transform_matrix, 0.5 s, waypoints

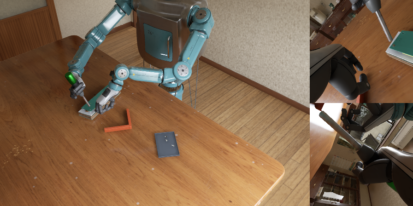R 741 -62 176, 96 20 -18, -14 94 31, 0, tips 35 64 103, 20 38 67, 5 38 67. L 641 64 75, 0 0 -100, -98 18 0, 3, tips 17 -34 106, 18 -60 108, 7 -43 74. Base. Camera 1345 928 1044, -60 -48 -64, -62 79 -1
right matrix: -0.230 -0.140 0.963 0.741 0.273 0.941 0.202 -0.062 -0.934 0.309 -0.179 0.176; gripper: 0.000; thumb: 0.035 0.064 0.103; index: 0.020 0.038 0.067; middle: 0.005 0.038 0.067
left matrix: -0.176 -0.984 0.002 0.641 -0.984 0.176 0.004 0.064 -0.005 -0.001 -1.000 0.075; gripper: 0.003; thumb: 0.017 -0.034 0.106; index: 0.018 -0.060 0.108; middle: 0.007 -0.043 0.074
base: 0.000 0.000 0.000

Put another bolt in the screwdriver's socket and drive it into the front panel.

right matrix: -0.235 -0.138 0.962 0.741 0.272 0.941 0.202 -0.062 -0.933 0.310 -0.184 0.176; thumb: 0.034 0.065 0.102; index: 0.021 0.048 0.057; middle: 0.005 0.045 0.058
left matrix: -0.176 -0.984 0.003 0.641 -0.984 0.176 0.005 0.064 -0.005 -0.002 -1.000 0.075; gripper: 0.002; thumb: 0.017 -0.035 0.107; middle: 0.007 -0.044 0.075
